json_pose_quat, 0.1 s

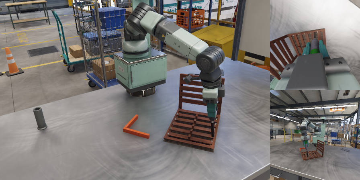R 616 -27 171, -2 19 -98, 62 -77 -16, 30. Camera 1164 -625 656, -80 40 -44, 47 88 -6
{"arm": {"position": [0.616, -0.027, 0.171], "rotation": [0.093, -0.940, -0.327, -0.019], "gripper": 0.030}}

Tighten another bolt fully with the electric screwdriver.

{"arm": {"position": [0.611, -0.008, 0.175], "rotation": [0.042, -0.943, -0.329, -0.011], "gripper": 0.000}}
